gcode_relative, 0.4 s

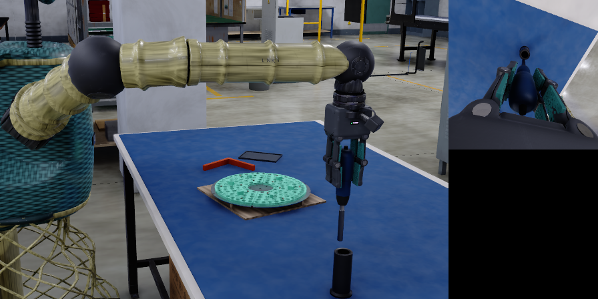R 765 -655 263, 0 1 -100, -99 -15 0, 34. Base. Camera 370 -1765 646, 12 95 -27, 99 -13 0

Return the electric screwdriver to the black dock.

G91 G1 X1.0 Y-4.8 Z-5.1 A-0.2 B-0.8 C0.0 S24.0
